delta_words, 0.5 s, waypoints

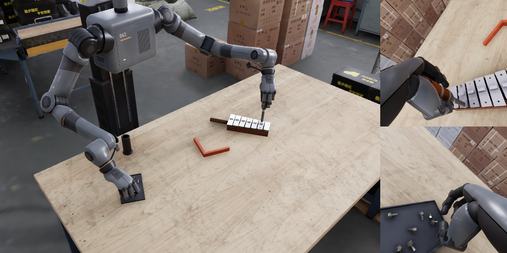R -246 968 860, 11 99 -4, 80 -11 -59, 3, tips 17 33 108, 25 60 109, 6 44 75, -13 40 67. L 357 836 1336, 0 100 3, -6 -3 100, 29, tips 17 -24 123, 25 -68 124, 6 -72 124, -14 -42 57. Base. Camera 991, 0 59 81, 100 1 0

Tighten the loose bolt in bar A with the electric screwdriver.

R right 0 close 1t500500500i500500500m500500500r500500500 L right 4 up 2 near 2 tipnear 2 open 2t500502500i500498500m500501500r500502508 B500500500
